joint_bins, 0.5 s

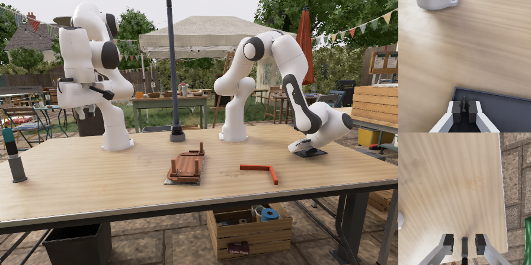R joints 26 -11 -22 140 -5 50 -66, 520 -329 271, 0 0 -100, 96 -28 0, 30. L joints -5 41 -25 118 6 73 -18, 382 591 20, -72 -23 -65, -31 95 0, 11. Camera 1301 -38 380, -96 13 -25, 14 99 -3

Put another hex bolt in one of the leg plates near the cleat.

128 128 128 128 128 128 128 97 128 127 128 128 128 129 128 0
